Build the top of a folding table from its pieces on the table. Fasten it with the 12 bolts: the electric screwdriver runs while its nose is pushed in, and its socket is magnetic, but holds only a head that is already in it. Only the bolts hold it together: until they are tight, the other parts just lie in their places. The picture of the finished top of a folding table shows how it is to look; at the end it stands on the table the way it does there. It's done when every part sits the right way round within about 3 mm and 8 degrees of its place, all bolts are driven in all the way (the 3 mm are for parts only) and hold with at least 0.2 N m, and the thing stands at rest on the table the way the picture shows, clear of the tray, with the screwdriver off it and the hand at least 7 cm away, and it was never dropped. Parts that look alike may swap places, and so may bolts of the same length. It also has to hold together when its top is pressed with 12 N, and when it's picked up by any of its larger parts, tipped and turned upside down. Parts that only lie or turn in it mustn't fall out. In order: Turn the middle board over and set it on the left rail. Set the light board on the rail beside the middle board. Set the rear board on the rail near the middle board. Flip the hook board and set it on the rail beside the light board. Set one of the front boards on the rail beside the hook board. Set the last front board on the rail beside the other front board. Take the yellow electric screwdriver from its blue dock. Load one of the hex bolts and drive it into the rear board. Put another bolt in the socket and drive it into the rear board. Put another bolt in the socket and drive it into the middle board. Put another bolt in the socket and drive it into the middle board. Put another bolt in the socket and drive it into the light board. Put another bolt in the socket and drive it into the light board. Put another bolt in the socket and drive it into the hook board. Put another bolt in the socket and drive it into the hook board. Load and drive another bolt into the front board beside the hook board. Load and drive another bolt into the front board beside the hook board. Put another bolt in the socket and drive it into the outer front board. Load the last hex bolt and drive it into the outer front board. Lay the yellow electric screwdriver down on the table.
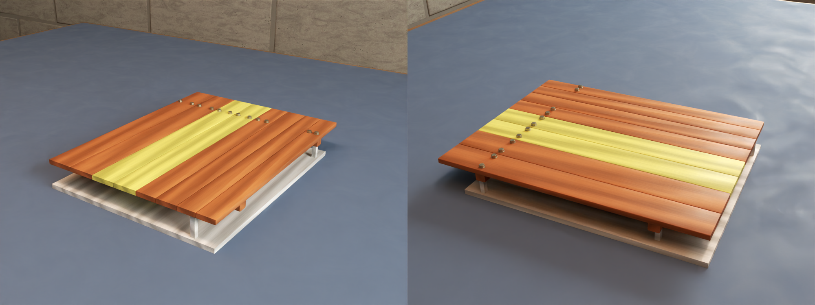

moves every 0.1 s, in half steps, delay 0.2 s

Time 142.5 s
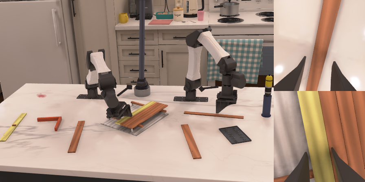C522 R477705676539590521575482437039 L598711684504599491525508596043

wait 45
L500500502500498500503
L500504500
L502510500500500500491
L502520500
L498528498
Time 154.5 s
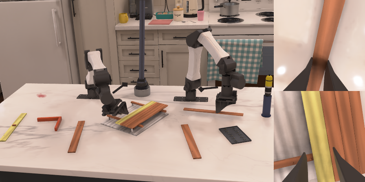C522 R470700672541590516575476439046 L596710681504599490532508594022

R406490461475496499500 L460484468500540500500
R404490463475496499500 L458484468500540502500
R400488464476496501500 L455486469500540502500
R398490464476496503500 L455488471500540502500
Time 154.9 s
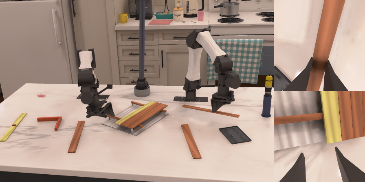C522 R452699663543590503576465446050 L589706674502599488555509583022

R397492469476496503500 L451488474502540502500
R395502479478496505505 L448488476502540502500
R393504488479496507500 L444488477502540502500
R394504490479496507500 L442490478500540502500
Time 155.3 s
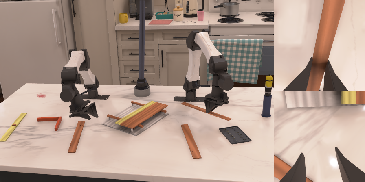C522 R432698657542590490578458453050 L580703668498599489575509565022

R392500494479496508497 L438490478503540503500
R391498497480496510500 L433492482503540503500
R392502502480496510500 L429494482503540503500
R396504504480494512500 L429494484503540503500
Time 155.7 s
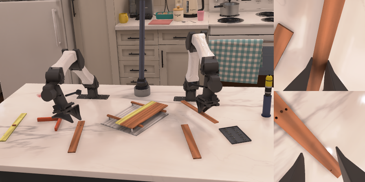C522 R411699655538590479581457461052 L569701664494599490590510543022

R397504506483494514500 L427494485503540503500
R399502505483494514500 L428496489503540503500
R395506508484494514500 L427498493503540503500
R394510510485494515500 L426500497503540503500
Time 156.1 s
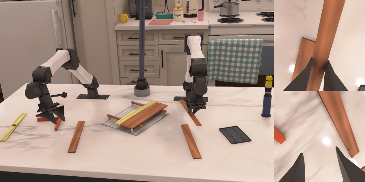C522 R391700656532590469586459469052 L555701660490599493598511518022

R395514514485494517500 L421496503503538503500
R396516520487494517500 L417494503503538503500
R399520524489494517500 L413496506501540504500
R399520526492492518500 L412500510500540502500
